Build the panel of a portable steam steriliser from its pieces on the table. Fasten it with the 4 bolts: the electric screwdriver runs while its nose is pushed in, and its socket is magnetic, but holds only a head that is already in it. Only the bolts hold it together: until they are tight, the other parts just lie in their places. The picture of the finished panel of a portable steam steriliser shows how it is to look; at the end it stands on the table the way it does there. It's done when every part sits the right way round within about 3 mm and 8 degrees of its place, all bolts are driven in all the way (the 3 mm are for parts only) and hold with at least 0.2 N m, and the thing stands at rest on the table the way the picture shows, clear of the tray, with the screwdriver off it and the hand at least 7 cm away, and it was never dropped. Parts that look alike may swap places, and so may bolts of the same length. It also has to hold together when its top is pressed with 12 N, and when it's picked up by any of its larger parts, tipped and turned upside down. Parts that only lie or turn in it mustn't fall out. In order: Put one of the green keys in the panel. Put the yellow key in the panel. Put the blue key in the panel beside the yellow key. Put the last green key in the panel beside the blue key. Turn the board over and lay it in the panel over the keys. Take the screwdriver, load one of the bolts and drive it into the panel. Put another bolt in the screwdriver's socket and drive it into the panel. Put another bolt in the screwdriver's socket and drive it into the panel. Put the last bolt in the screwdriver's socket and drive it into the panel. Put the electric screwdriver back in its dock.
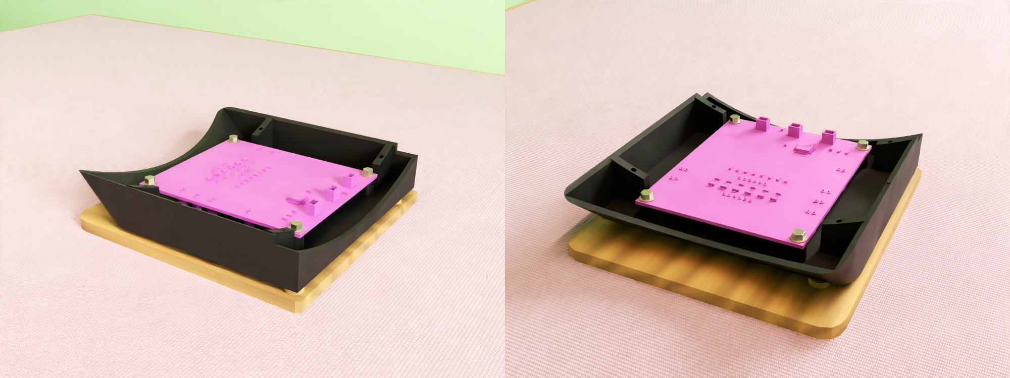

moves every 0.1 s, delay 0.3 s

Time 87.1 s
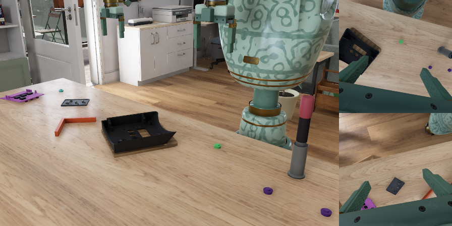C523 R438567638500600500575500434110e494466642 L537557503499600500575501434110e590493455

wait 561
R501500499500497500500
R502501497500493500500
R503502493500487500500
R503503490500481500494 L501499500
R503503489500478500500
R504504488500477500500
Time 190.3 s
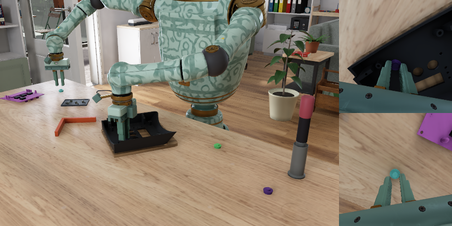C523 R366629650500600499400500493018e416528676 L465631502500600499536501593019e537564499

R501507500 L529476498500504499500
R501504500 L540479497500505500500
R500502500500500500482 L546481496500505500500
L548483496501506499500e544493484
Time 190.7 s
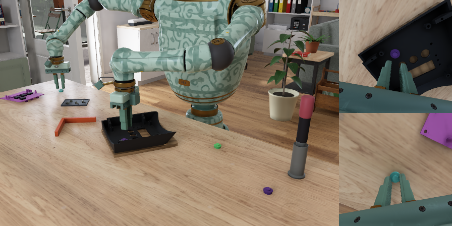C523 R366633650501600500400501493018e414530674 L469619502500600499538501593019e542557494

R500500501 L547485496501506499500
L546488496501506499500
L545492496500506499500
L545502497500506499500
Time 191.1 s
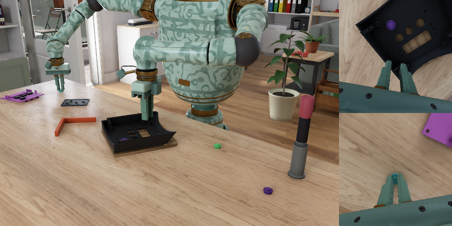C523 R366634650501600500400501493010e414531673 L488611500499600499546502589019e560553486

L545510498500505499500
L546515498501505499500
L544517499501506499500
L544516499500506499500
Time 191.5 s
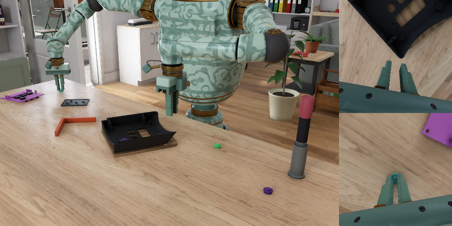C523 R366634650501600500400501493010e414531673 L508608499499600498553502585019e579550484

L544515499500506500500
L540518500500505500500
L534521500500504500500
L523521499500503499500
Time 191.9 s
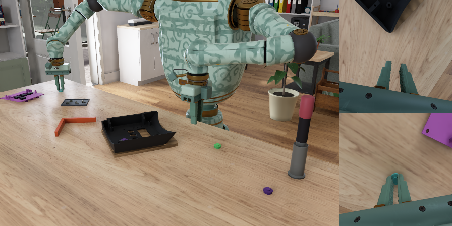C523 R366634650501600500400501493010e414531673 L528615498500600499560501580019e599550487

L511518499
L504514499
L502510500
hold
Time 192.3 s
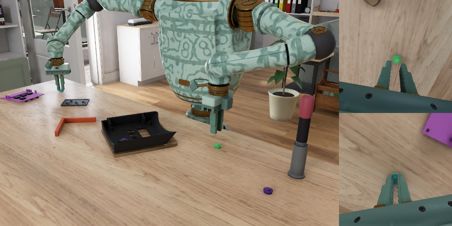C523 R367634650501600500400501493010e414531673 L542624499500600499566501575019e612550492

L500501500
hold
hold
hold
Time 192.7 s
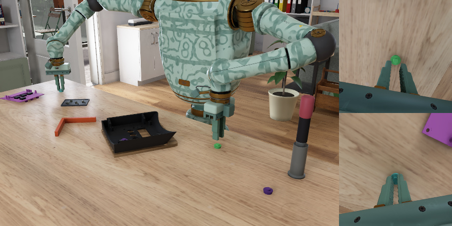C523 R367634650501600500400501493010e414531673 L544628498500600499566501575019e612551493

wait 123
R500497500
R499493501
R499485501
R500477501
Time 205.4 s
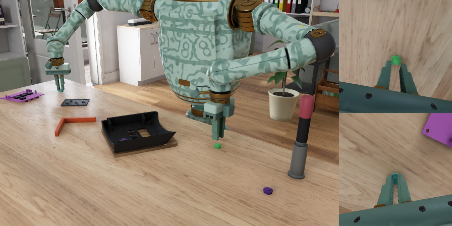C523 R366634650501600500400501493010e414531673 L544628498500600499566501575019e612551493

R501469500
R501464500
R502462501
R503463502
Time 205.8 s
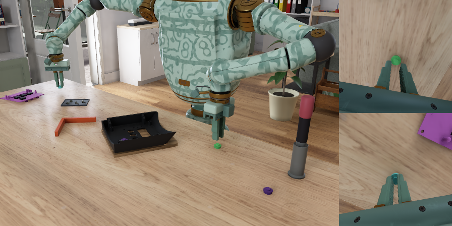C523 R366628650501600499400501493010e416529677 L544628498500600499566501575019e612551493

R501471501
R500481500
R500491500
hold
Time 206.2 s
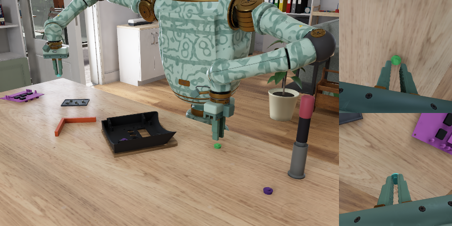C523 R366613650500600499400500493010e419517678 L544628498500600499566501575019e612551493

R500499500
hold
hold
hold
hold
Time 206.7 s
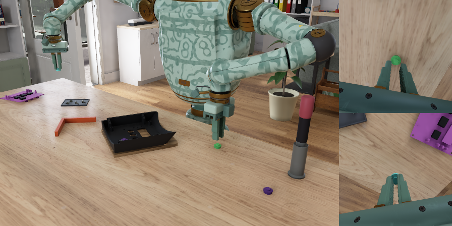C523 R366607650501600500400501493010e420513678 L544628498500600499566501575019e612551493

R503501500
R508503499e503501505
R513505497e505503509
R519508493500499500500e506505511
R526511488500498500500e506507512
R534513479500496500500e506511513
